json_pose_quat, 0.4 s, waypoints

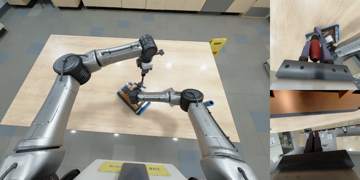R 527 -32 72, 79 -30 -53, 36 93 0, 3. L 543 -37 259, 0 -1 -100, -95 -32 0, 30. Base. Camera 216 3 738, 36 2 -93, 5 -100 0
{"right": {"position": [0.527, -0.032, 0.072], "rotation": [0.478, 0.160, 0.859, -0.087], "gripper": 0.003}, "left": {"position": [0.543, -0.037, 0.259], "rotation": [0.003, 0.813, -0.583, 0.001], "gripper": 0.030}, "base": [0.000, 0.000, 0.000]}

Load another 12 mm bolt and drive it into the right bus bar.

{"right": {"position": [0.527, -0.033, 0.073], "rotation": [0.480, 0.161, 0.858, -0.088], "gripper": 0.000}, "left": {"position": [0.544, -0.037, 0.257], "rotation": [0.000, 0.884, -0.467, 0.001], "gripper": 0.000}}
